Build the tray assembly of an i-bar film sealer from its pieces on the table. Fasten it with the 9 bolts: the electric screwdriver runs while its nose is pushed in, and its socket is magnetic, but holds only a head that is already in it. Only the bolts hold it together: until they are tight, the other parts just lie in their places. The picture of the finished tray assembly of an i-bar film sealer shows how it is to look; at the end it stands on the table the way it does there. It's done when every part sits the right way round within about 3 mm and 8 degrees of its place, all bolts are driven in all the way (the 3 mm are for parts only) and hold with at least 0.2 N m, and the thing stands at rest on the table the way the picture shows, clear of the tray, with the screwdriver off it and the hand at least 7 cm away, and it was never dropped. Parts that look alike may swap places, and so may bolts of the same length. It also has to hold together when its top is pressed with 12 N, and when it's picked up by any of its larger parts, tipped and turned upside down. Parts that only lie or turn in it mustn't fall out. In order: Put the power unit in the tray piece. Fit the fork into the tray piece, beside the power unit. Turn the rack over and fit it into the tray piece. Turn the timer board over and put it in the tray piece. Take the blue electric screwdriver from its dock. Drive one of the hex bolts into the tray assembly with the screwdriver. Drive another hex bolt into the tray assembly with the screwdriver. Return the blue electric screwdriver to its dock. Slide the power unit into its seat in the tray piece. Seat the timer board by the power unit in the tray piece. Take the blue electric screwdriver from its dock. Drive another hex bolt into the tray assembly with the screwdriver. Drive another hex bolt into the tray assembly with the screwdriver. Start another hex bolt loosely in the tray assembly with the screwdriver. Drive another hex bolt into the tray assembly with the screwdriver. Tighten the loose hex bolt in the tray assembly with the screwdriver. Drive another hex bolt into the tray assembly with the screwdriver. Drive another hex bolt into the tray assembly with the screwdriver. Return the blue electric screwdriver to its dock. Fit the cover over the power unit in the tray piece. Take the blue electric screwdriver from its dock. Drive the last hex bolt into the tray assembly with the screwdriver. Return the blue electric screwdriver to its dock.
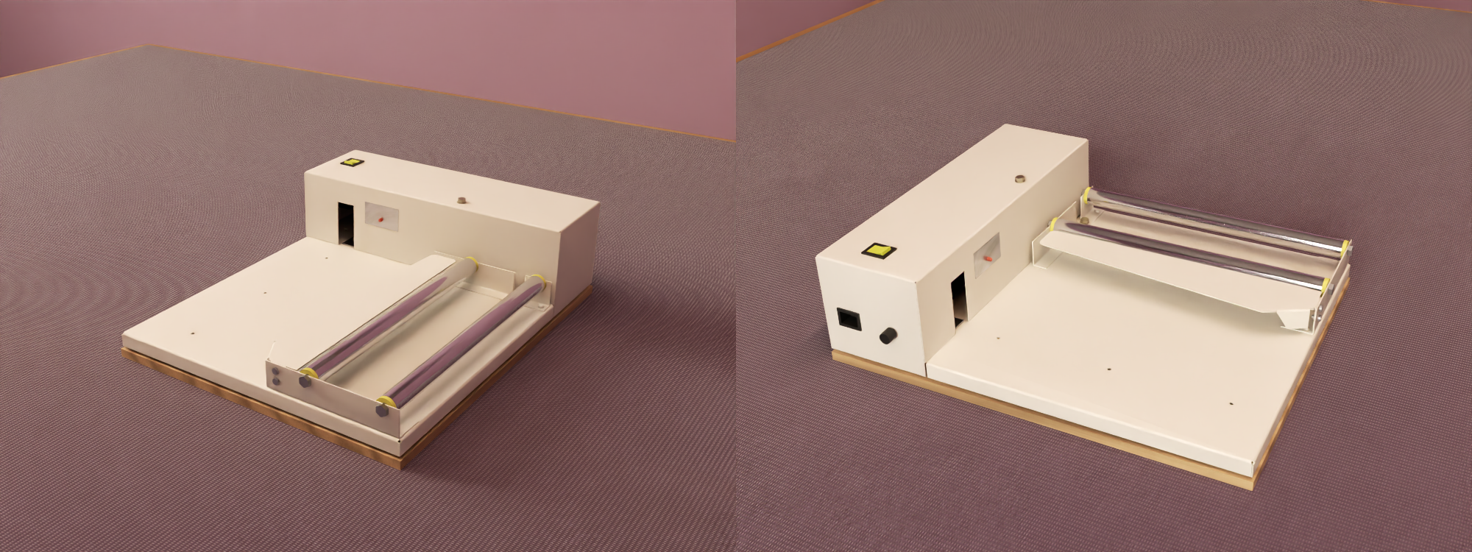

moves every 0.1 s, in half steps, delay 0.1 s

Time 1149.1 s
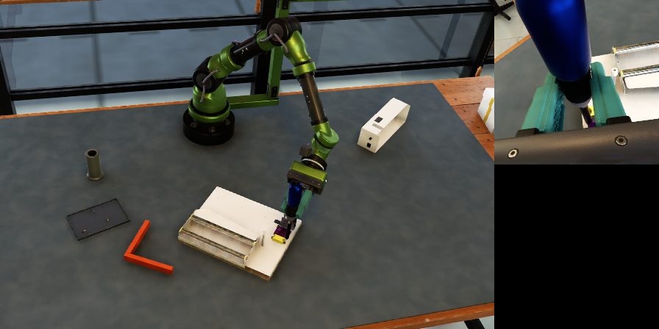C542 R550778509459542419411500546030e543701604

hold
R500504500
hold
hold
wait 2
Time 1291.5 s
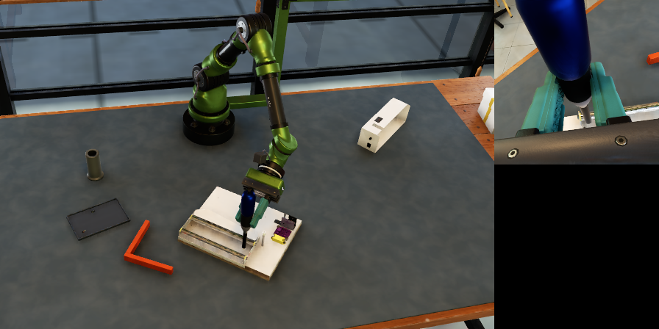C542 R520771493459543420411500546030e522694592

hold
hold
hold
hold
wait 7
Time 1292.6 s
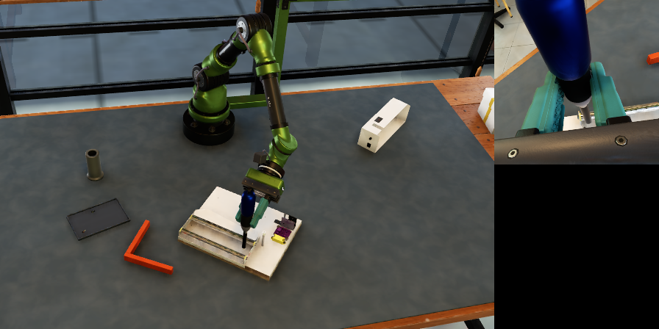C542 R520771493459543420411500546030e522694592

R502500500
R505500497
R507504495
R508508497
R508512499
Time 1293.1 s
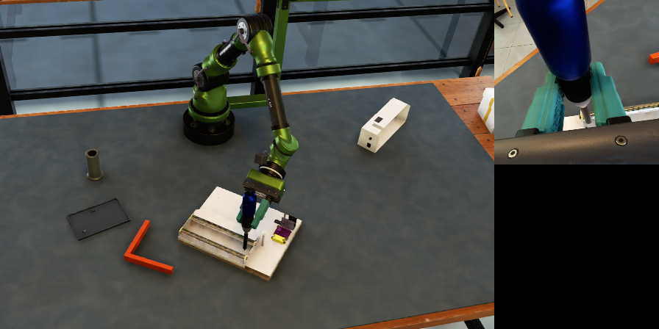C542 R521772493459543420411500546030e523695591

R506514499
R502516498500500502500
R502514498
R502512498
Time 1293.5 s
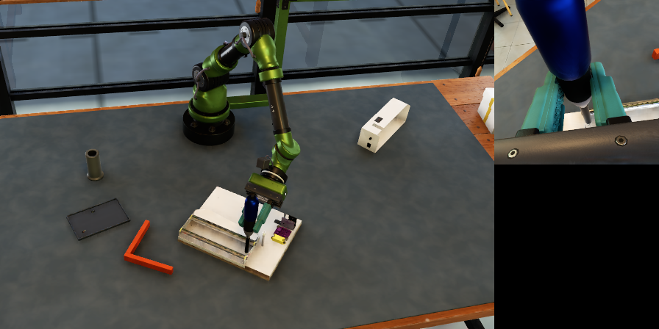C542 R522776493458542420411500546030e524697589

R502508500
R500504500
R498504500
hold
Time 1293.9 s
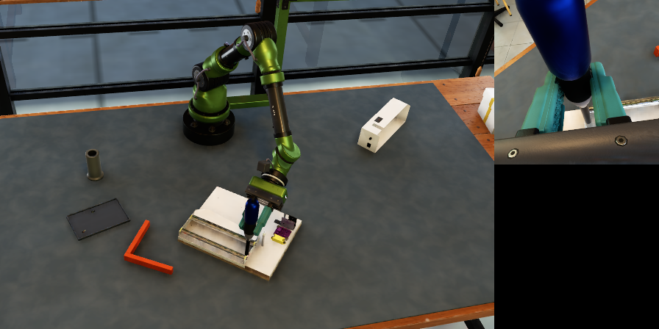C542 R522777492458542420411500546030e525698588

R498500498
R501500496
R503500496
R504500501
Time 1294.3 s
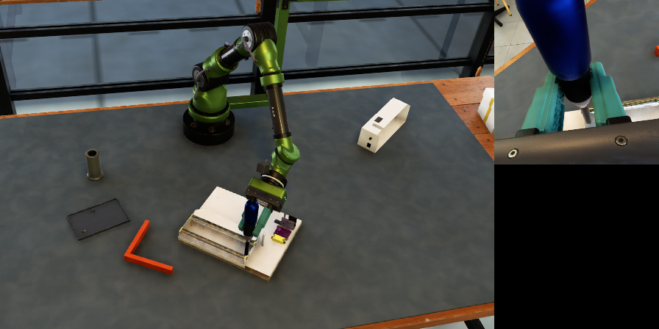C542 R522778492458542420411500546030e525698588

R504500503
R501500504498500500500
R497498506
R496498501
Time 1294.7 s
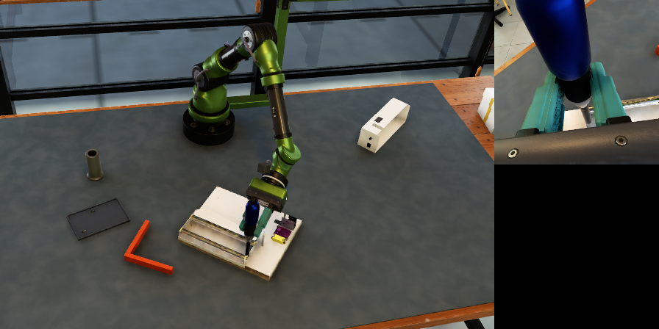C542 R523778492458542419411500546030e525698588

R496498497
hold
R503500496
hold
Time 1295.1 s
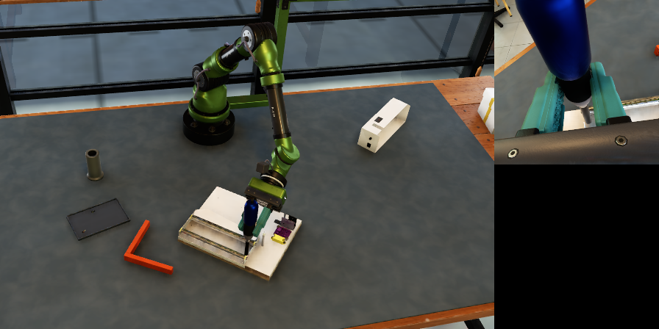C542 R522778492458542419411500546030e525698588

R504500501
hold
R500500502
R498502500
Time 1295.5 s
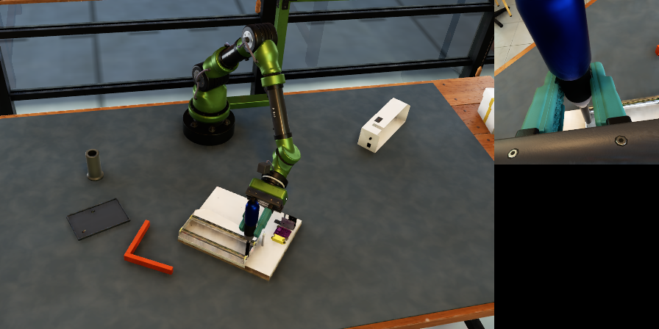C542 R523778492458542419411500546030e526698588

R498500500
hold
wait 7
R502500500
R502500498
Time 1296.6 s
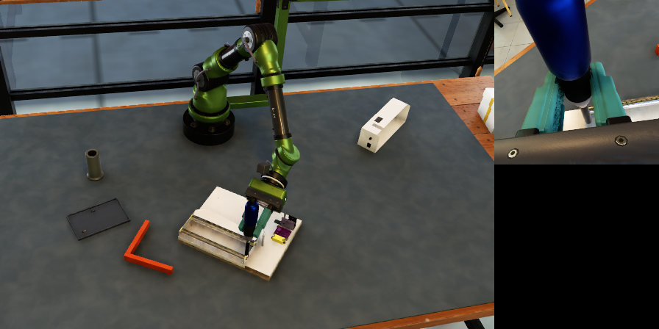C542 R523779492458542419411500546030e526698588

R502500500
R502500502
R499500504
R496500501
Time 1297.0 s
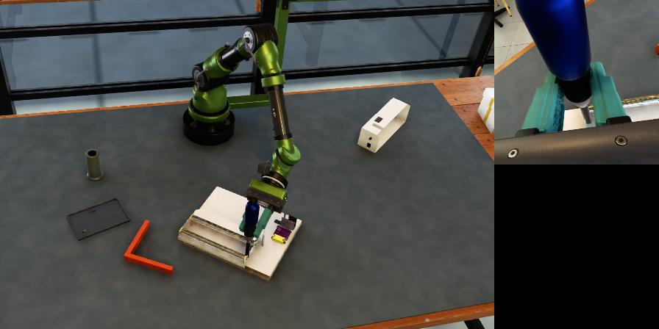C542 R523779492458542419411500546030e526698588

R496500497
R499500496
R502500498
R504500503
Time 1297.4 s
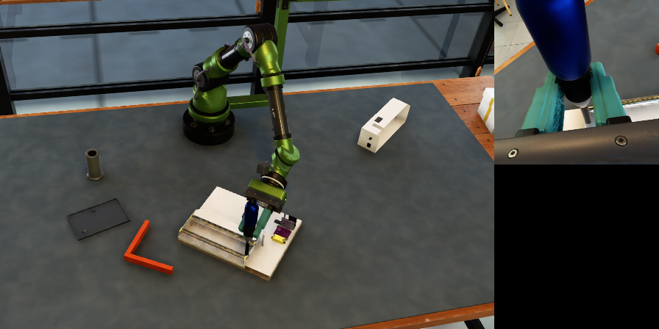C542 R522779492458542420411500546030e526698588

R501500504
R497500504
R498500500
R498500498
